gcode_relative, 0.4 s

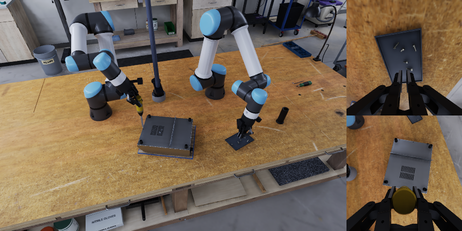R 345 -162 284, 9 47 -88, 98 -20 0, 36. L 529 384 60, 2 -15 -99, 99 14 -1, 9. Camera 1235 -185 999, -71 17 -69, 25 97 -2

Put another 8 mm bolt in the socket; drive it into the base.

T1 G91 G1 X0.0 Y0.0 Z0.0 A0.0 B0.0 C0.0 S26.2
T2 G91 G1 X-2.2 Y1.7 Z0.6 A2.1 B0.4 C-24.5 S9.4
